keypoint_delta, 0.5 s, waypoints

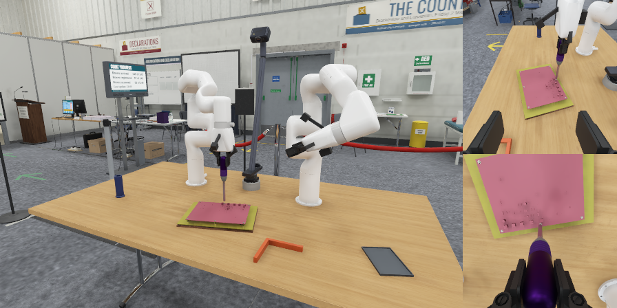R -39 314 1206, 0 100 -2, -93 1 35, 31. L 224 216 976, -81 43 40, 45 0 89, 80. Camera 547, 0 23 97, 100 1 0

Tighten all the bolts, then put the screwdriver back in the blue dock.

R500504500471500511529499489 L500500500499499500500501500
